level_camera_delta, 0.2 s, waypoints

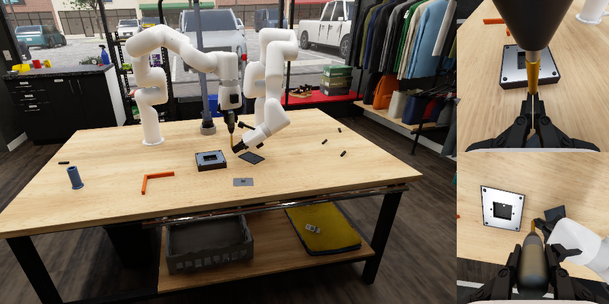R -4 405 1146, 0 100 -1, 91 0 41, 36. L 22 563 1148, -85 52 -6, -8 0 100, 2. Camera 629, -2 45 89, 100 4 0

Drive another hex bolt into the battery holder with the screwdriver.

R500499500500500499464 L500500500500500500498
